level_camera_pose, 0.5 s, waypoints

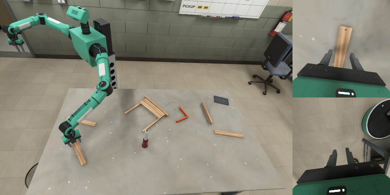R -1177 875 1370, 0 100 0, 100 0 9, 29. L -448 1098 529, 1 100 0, 82 -1 57, 60. Base. Camera 1127, 6 73 68, 100 -8 0
R206719592500600500600500509029 L388775382501600500582499557060 B500500500

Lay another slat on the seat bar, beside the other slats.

L388777382500600500582500557060
